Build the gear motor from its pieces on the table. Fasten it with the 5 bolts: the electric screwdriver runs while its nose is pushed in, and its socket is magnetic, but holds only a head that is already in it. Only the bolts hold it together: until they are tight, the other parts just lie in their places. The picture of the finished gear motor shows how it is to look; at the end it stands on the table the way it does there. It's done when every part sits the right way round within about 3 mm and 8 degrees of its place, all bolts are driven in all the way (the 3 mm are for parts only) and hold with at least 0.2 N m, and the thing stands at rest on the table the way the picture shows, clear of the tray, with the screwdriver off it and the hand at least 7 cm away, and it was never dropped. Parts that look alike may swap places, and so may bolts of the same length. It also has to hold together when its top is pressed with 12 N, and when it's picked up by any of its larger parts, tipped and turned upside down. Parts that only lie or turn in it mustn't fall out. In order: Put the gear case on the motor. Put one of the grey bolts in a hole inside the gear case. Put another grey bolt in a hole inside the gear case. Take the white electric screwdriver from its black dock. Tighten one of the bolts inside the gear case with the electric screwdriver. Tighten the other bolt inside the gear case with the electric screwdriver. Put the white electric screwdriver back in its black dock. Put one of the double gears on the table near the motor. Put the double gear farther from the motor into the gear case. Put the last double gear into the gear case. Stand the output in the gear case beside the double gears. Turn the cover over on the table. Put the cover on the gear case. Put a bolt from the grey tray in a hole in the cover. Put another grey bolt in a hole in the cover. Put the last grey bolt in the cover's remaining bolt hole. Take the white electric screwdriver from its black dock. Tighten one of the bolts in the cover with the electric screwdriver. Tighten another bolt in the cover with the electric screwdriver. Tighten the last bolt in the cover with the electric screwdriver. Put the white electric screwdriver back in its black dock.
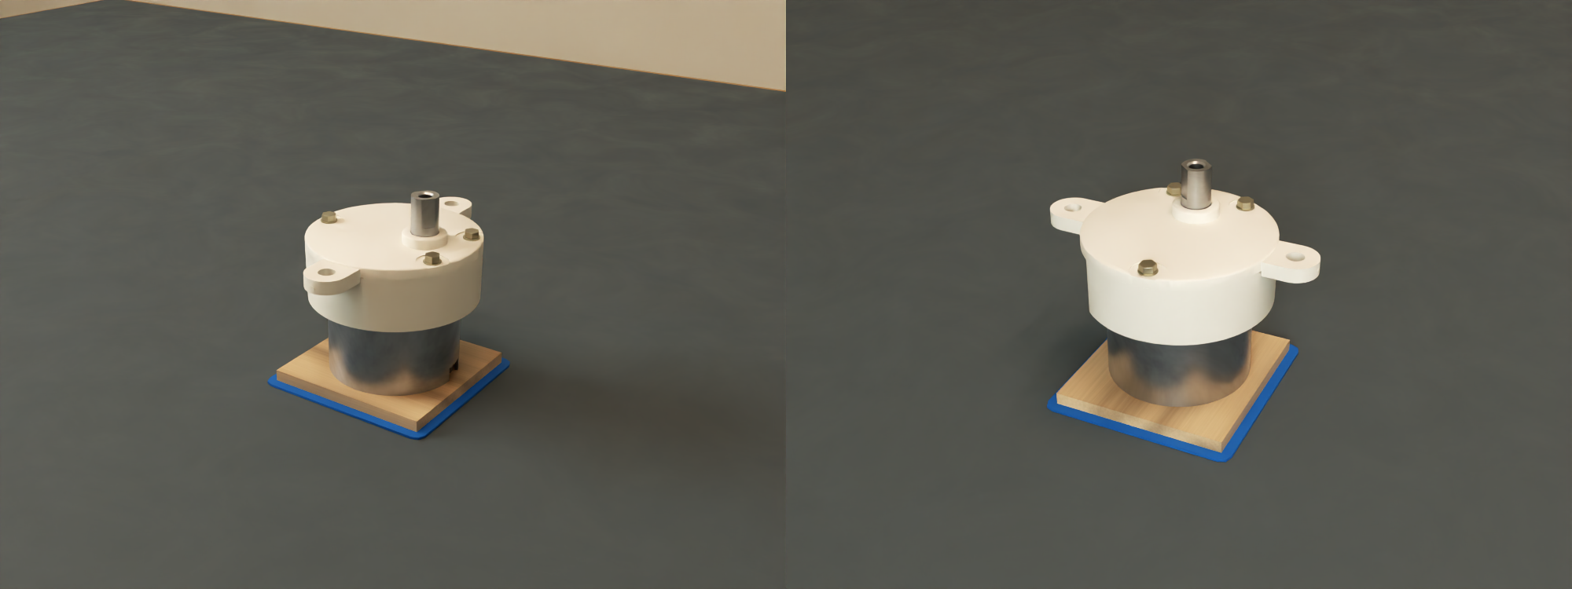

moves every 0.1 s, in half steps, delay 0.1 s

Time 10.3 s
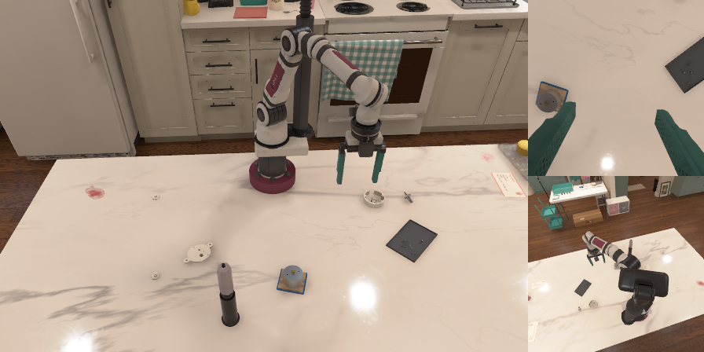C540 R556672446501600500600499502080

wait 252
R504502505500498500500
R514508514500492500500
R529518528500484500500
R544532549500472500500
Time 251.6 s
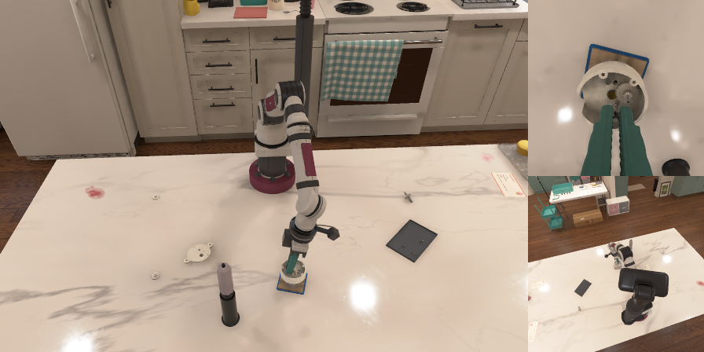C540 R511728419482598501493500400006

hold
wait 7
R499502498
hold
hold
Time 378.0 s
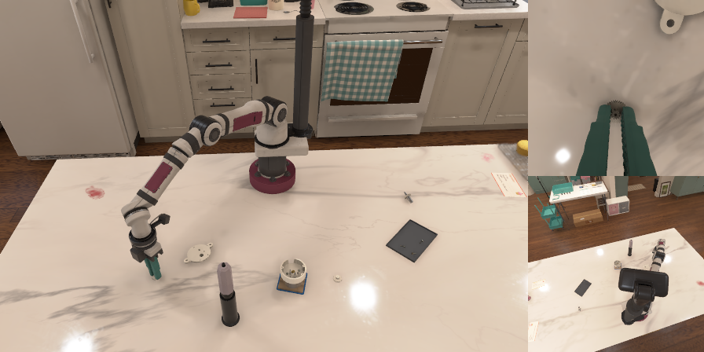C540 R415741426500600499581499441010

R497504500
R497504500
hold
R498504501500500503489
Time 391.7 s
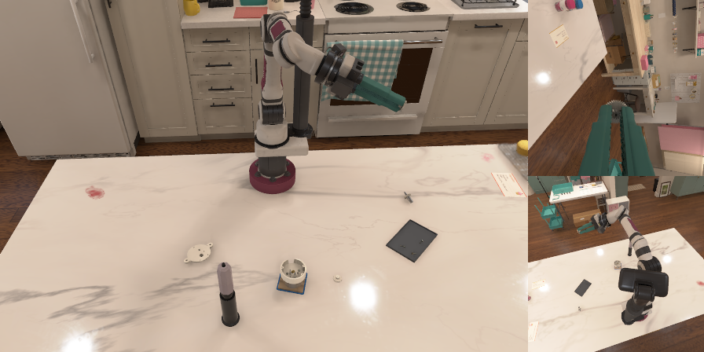C540 R565609430587539471529411466009

R445600484531546521500
R446600485531546521500
R444598486532546520500
R446600485532544520500
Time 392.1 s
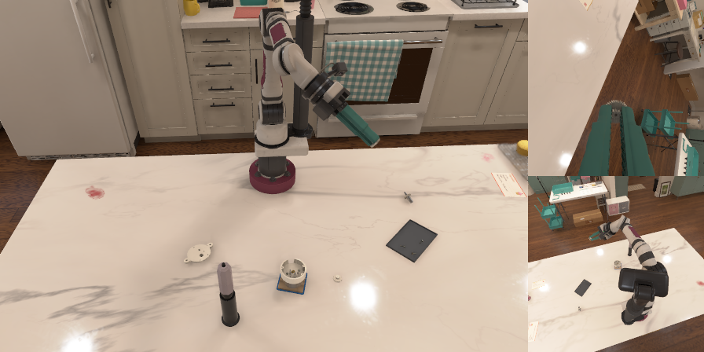C540 R554629426569558456524425439009

R449602485533544517500
R449600485531544516500
R447596487531544516500
R449596488531542516500
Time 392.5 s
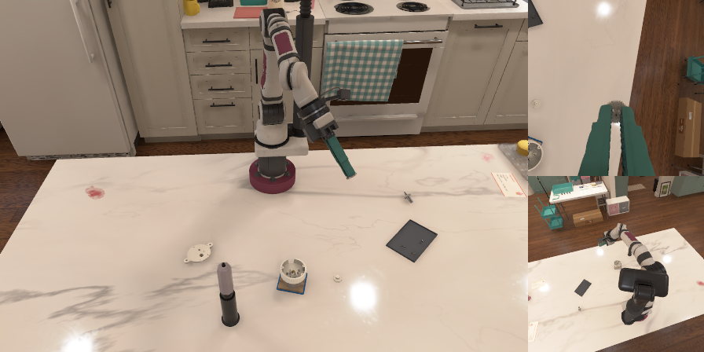C540 R543650423547575453510443419009

R451598491530542514500
R451600494530542514500
R452600496532542513500
R451598497530540511500
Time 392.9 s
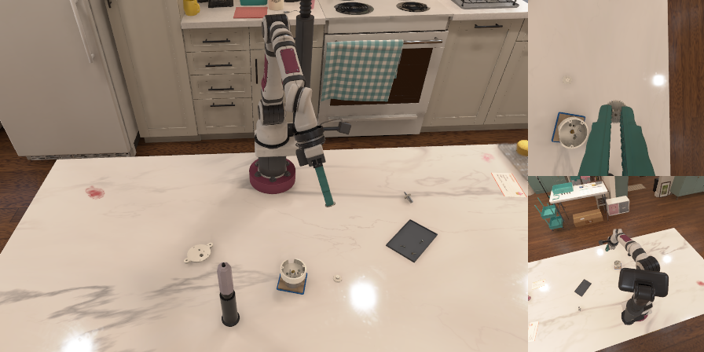C540 R533670421526588460488462408009

R451598497530540511500
R454598494529540510500
R457598492529540510500
R458598493528538508500
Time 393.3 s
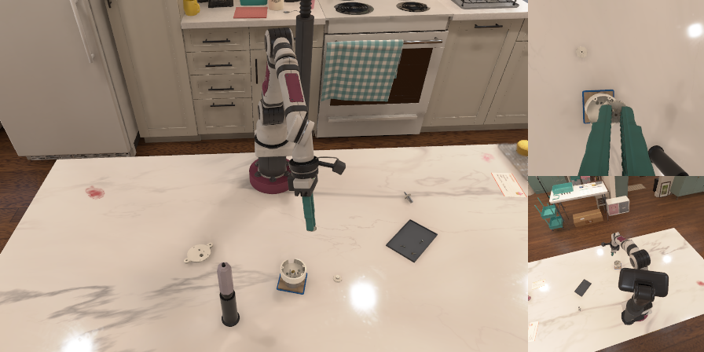C540 R523690420510596475464480409009

R458596496529538507500
R463590497524532506500
R471582496519526505500
R481572495513518503500
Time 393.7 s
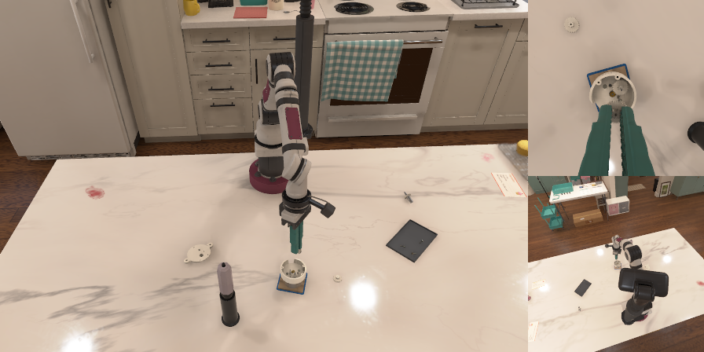C540 R515709419501600493443495418009

R489560496507512502500
R496544498
R500526497
R502512499500500500500
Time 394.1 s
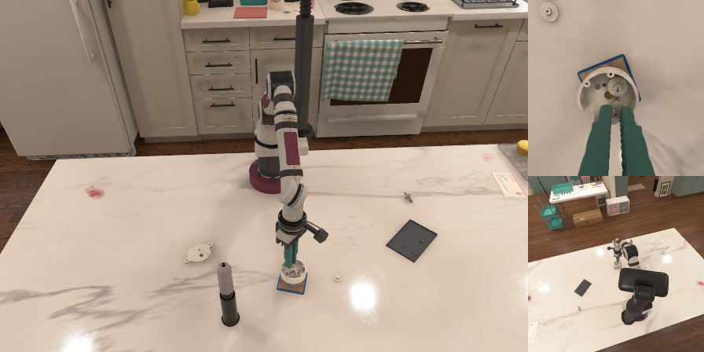C540 R512722419499600499435499424009

hold
hold
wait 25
R500502500
R498504501500498500500
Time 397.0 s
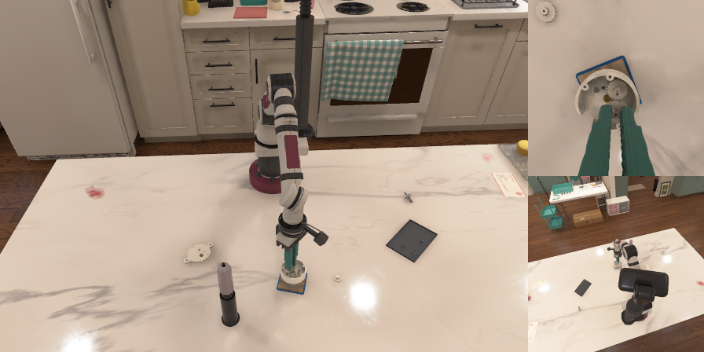C540 R512723419499600499435499424009

R498508501
R498508501
R500506500
R500504500
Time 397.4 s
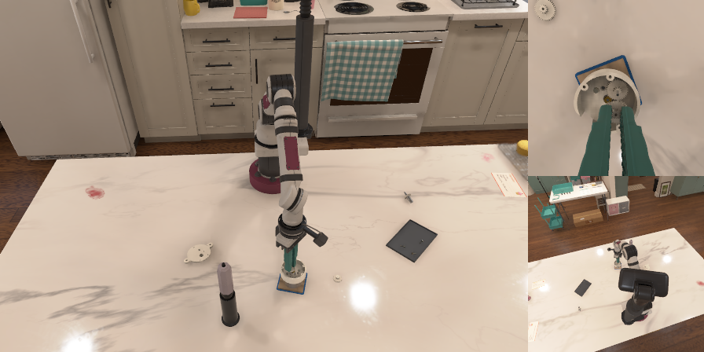C540 R512725419499600499436499423009

R500504500
R500506500
R502508499
R502506499
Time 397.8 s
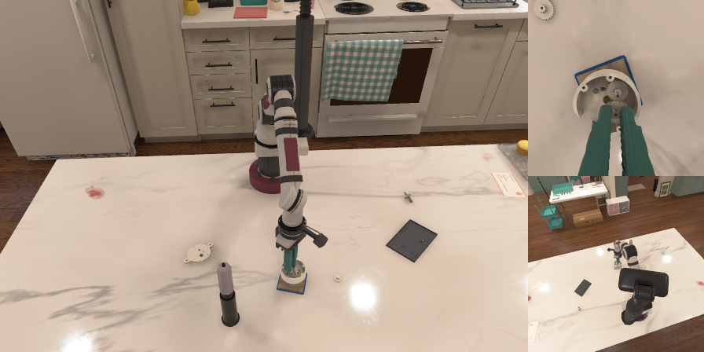C540 R512726419499600499436499423009

hold
hold
hold
hold
hold
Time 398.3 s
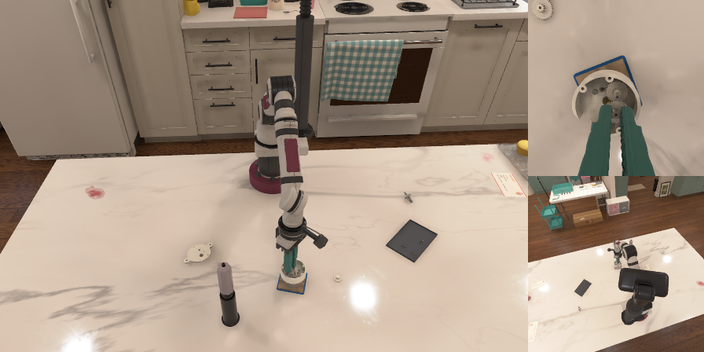C540 R512726419499600499436499423009

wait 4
R502496499
R502492499
R500492500
hold
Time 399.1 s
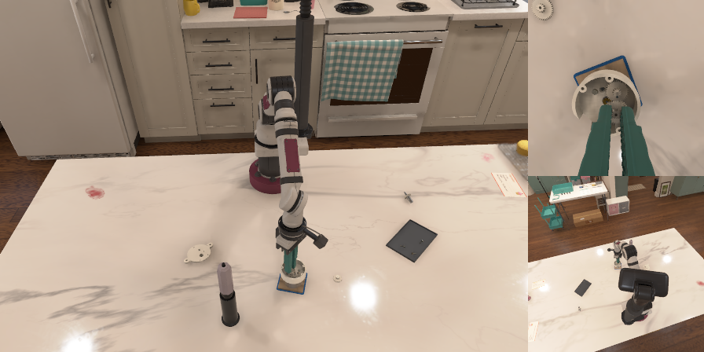C540 R512726419499600499436499423009

hold
hold
R500504500
R500508500
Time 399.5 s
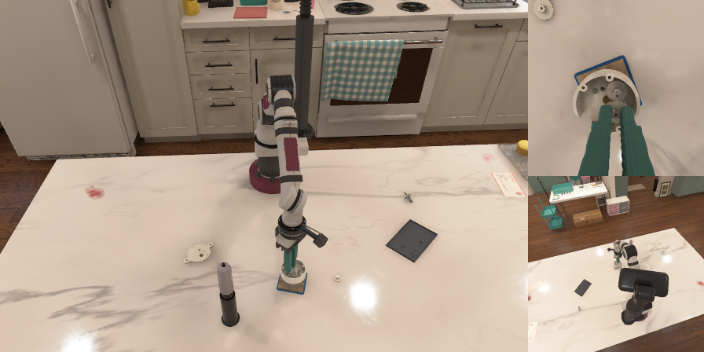C540 R512725419499600499436499423009

R500508500
hold
R499502498
hold
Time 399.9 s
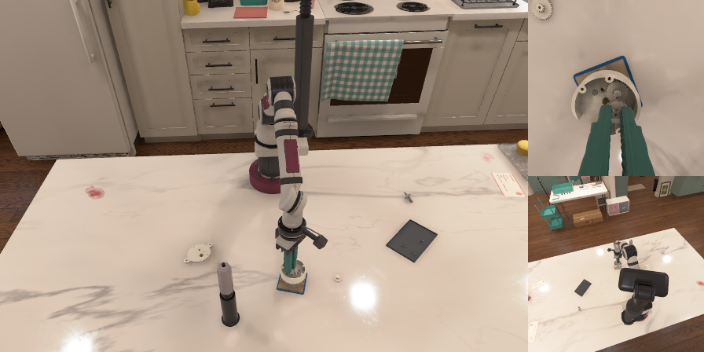C540 R512726419499600499436499423009

hold
R500500500
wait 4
R500502500
R500506503
R498508501
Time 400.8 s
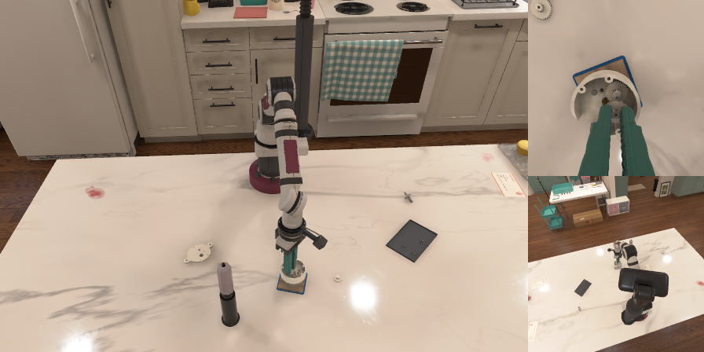C540 R512727419499600499436499423009

R500506500
R498504501
hold
hold
hold
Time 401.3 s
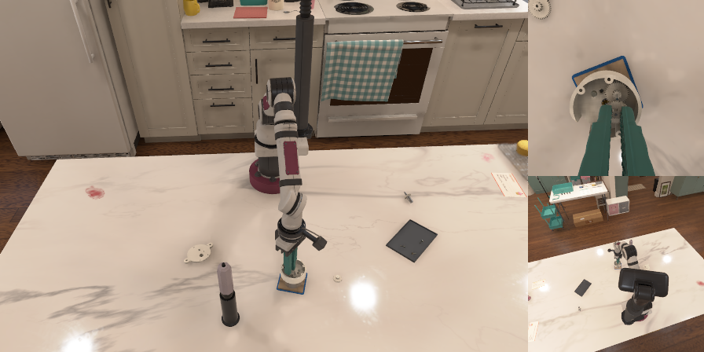C540 R511728419499600499436499423009

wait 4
R500502500
R500506500
hold
hold
hold
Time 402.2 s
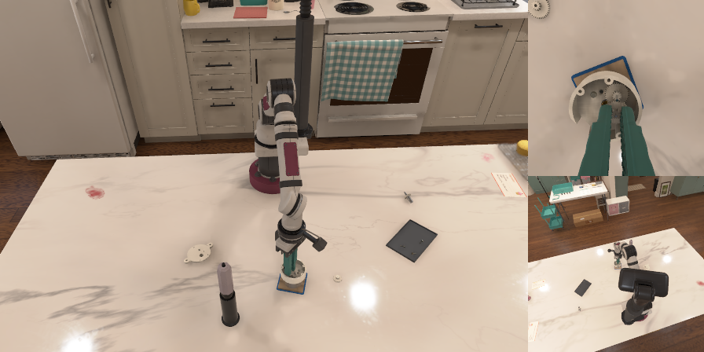C540 R511729419499600499436499423009

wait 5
R500502500
R500504500
R500504500
hold
hold
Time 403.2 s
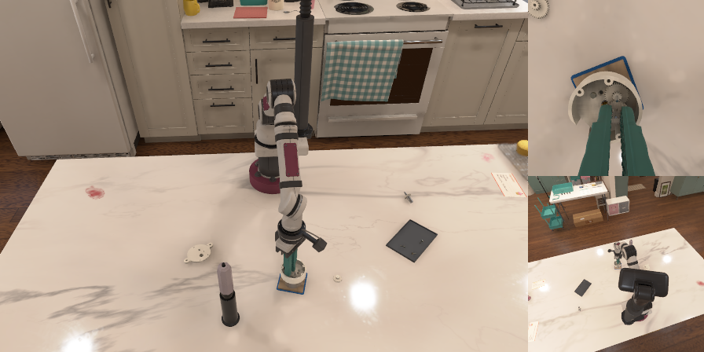C540 R511729419499600499436499423009

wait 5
R500502500
hold
R500502500
hold
hold
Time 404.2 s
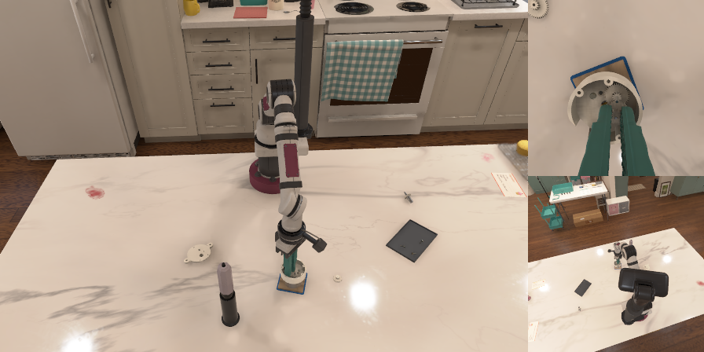C540 R511730419499600499436499423009

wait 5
R500500500500500500514
R500500500500500500504
hold
hold
R499498498
R499482498
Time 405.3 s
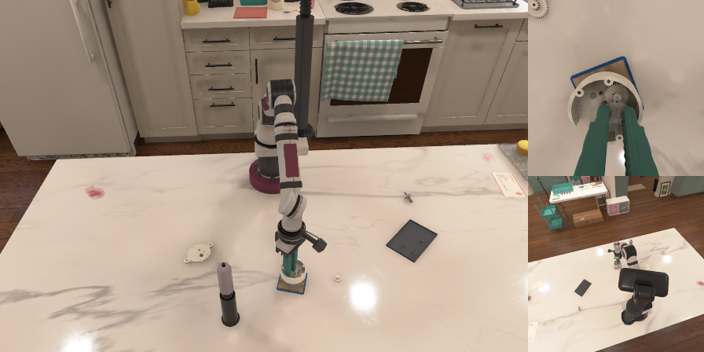C540 R511730419499600499436499423013

R500464500
R502446499
R503442500500500500504
R501460502
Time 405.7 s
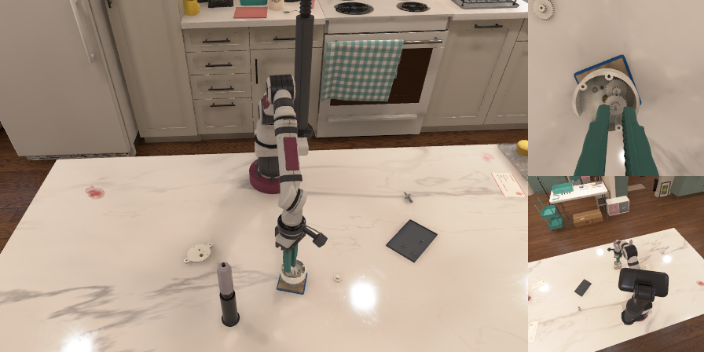C540 R511723419499600499436499423013

hold
hold
R500502500502500499497
hold
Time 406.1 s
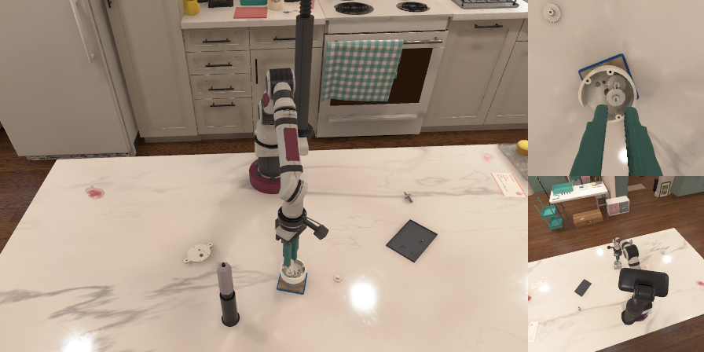C540 R512718419499600499436499423017

hold
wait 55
R500500500500500500504
R511496501500498500500
R527494501500496500503
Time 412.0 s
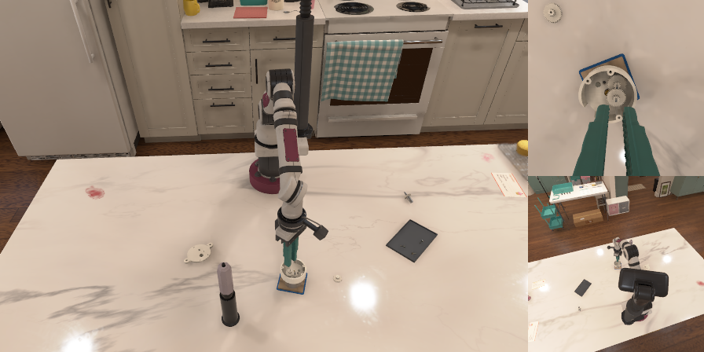C540 R512718419500600500436500423014

R552496503500492500500
R576502507500488500500
R592514507500484500500
R596528506500484500500
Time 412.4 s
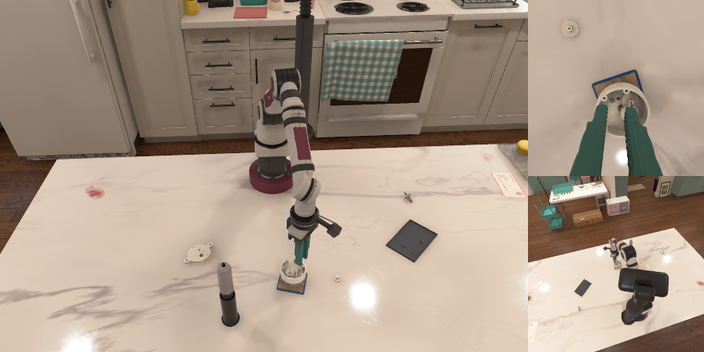C540 R521718420499600500440499420017

R593540503500484500504
R588550502500486497500
R569548502500490497500
R545538501500494497500
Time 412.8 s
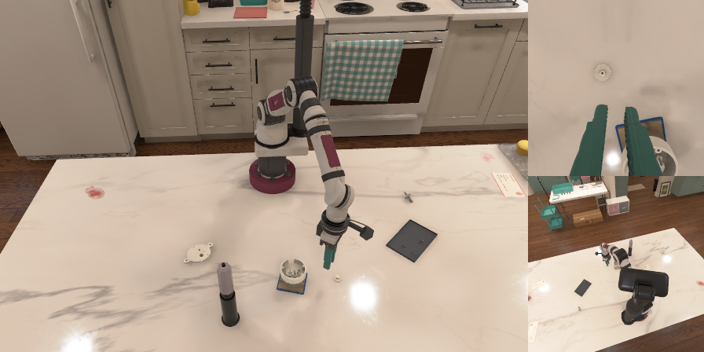C540 R540725420499600500449499414020

R524522501
R508510501499498498500
hold
R500500500499500498503
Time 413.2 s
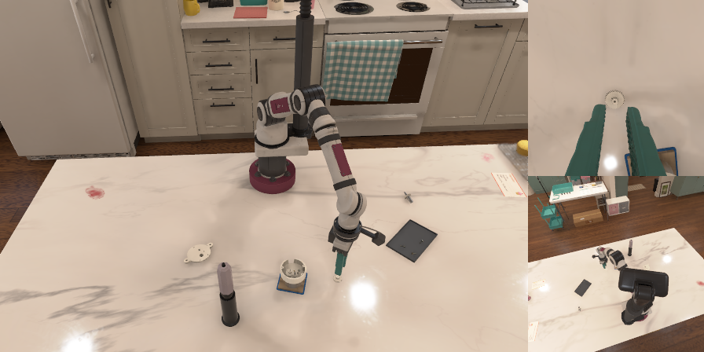C540 R547731421499600500452500412021

hold
hold
R499500498500500500494
hold
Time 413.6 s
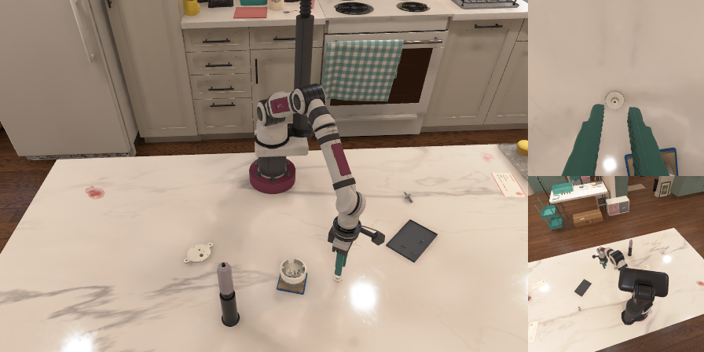C540 R547731421500600500452500412024

hold
hold
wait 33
R500502500500500500503
R498524501500506500500
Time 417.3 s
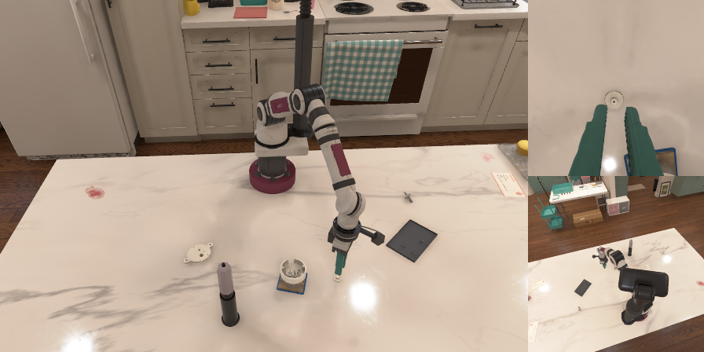C540 R546731421500600500452500412018

R495550504500510500500
R497556505500510500497
R500544503500506500500
R501524502
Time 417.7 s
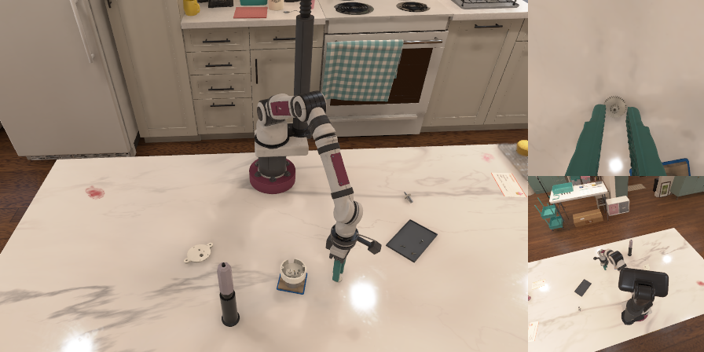C540 R546739421500600500447500415018

R500508500
hold
R500500500
R500500500500502500494
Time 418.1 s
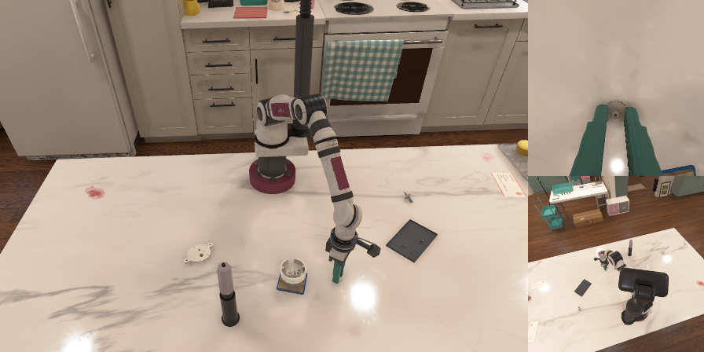C540 R546741421500600500447500415016

hold
R500500500500500500500
hold
R501502502
hold
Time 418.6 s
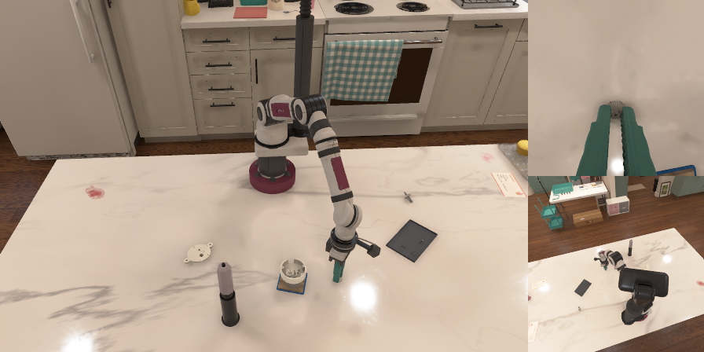C540 R546742422500600500446500416010

R500502500
hold
R500502500500500500490
hold
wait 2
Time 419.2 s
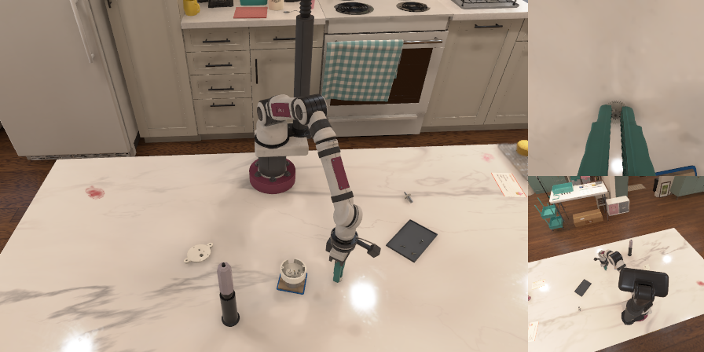C540 R546742422500600500446500416009

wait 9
R498498501
R498488501
R490468498500504500500
R475448495500512500500
R453434490500524500500
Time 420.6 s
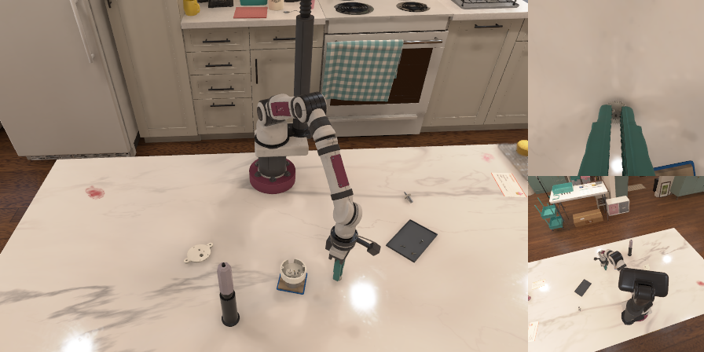C540 R545739422500600500446500416009

R434432487501532502500
R419434484501538502500
R409440482501540502500
R411452483501540502500
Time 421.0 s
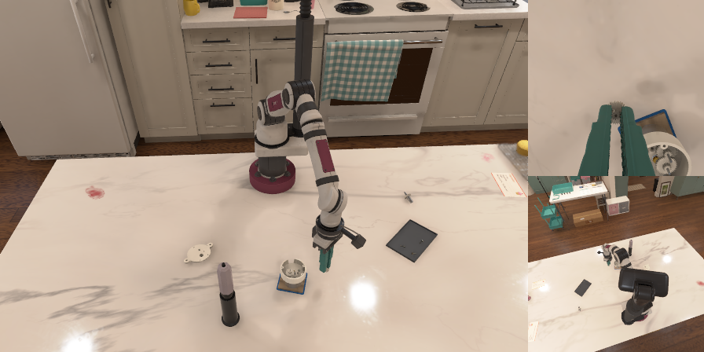C540 R533725419500600499430500429009

R423470486501536502500
R441494489501528502500
R460512492501518502500
R476522496500512503500
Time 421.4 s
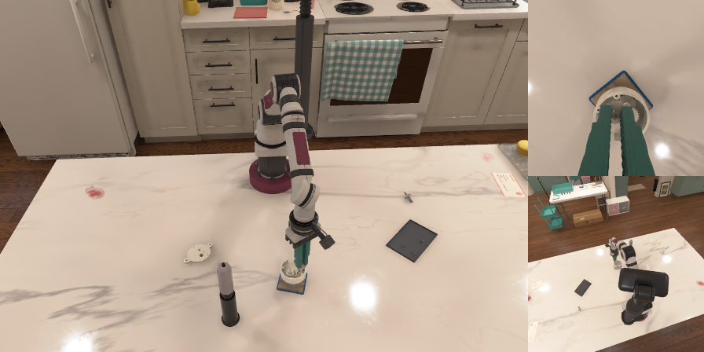C540 R518719416501600500415501448009

R492522499
R497516500
hold
hold
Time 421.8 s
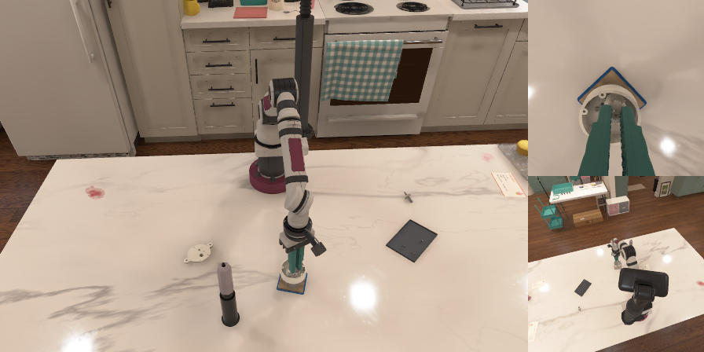C540 R515723416499600500412500453009

hold
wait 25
R501502502
R501506502
R501508502
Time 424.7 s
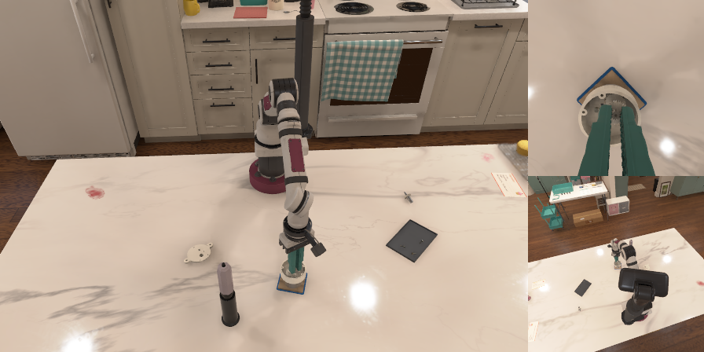C540 R515723416499600500412499453009

R500508503
R500506503
R501504502
R501506502
